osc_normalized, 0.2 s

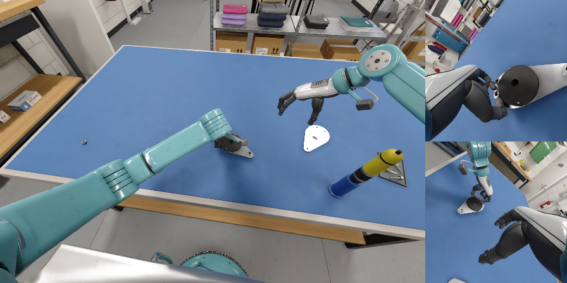R 596 -192 908, 1 0 -100, 34 94 0, 80, tips 16 1 126, 21 95 126, 4 97 125. L 561 55 774, -1 7 -100, -100 -2 0, 12, tips 17 -27 106, 18 -65 107, 7 -45 63. Base. Head 9 53. Camera 163 12 1300, 59 10 -80, 16 -99 0

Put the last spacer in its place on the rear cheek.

[0.000, 0.000, 0.000, 0.000, 0.000, 0.000, -0.68, 0.000, 0.000, 0.000, 0.000, 0.000, 0.000, 0.000, 0.000, 0.000, 0.000, -0.005, 0.066, 0.000, 0.000, 0.000, 0.77, -0.002, -0.007, -0.004, 0.000, 0.000, 0.000, 0.000, 0.004, 0.028, 0.000, 0.000, 0.000, 0.000, 0.000]
